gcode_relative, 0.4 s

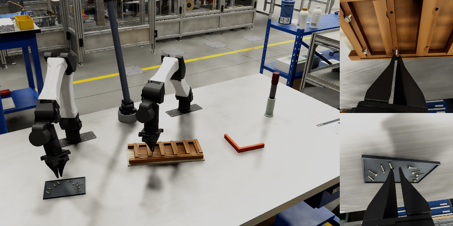R 316 -436 32, 42 8 -90, -14 99 3, 11. L 366 -60 56, 22 -15 -96, 62 78 3, 6. Camera 1417 -640 873, -75 47 -48, 52 85 2

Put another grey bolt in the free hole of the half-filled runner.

T1 G91 G1 X4.6 Y-5.6 Z-10.4 A-1.7 B-4.5 C-1.8 S10.8
T2 G91 G1 X0.3 Y-0.5 Z-0.6 A-0.3 B-0.5 C0.0 S2.5
